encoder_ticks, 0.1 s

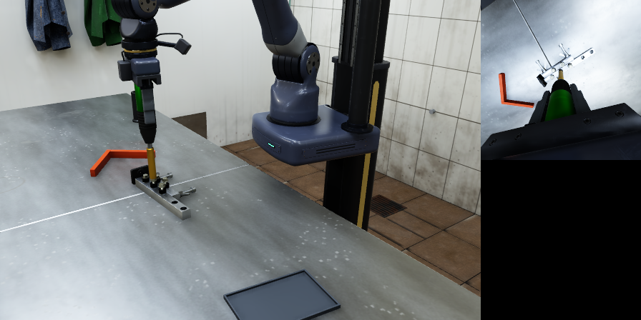R joints -26 41 61 0 78 25, 543 239 950, -1 0 -100, -2 100 0, 36. Torso joints 430. Base. Camera 699 1122 1218, -35 -85 -39, -92 38 0
1750,2520,2745,2050,2933,2335,36,430,0,0,2048

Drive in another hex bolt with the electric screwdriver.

1749,2520,2746,2050,2932,2335,0,430,0,0,2048
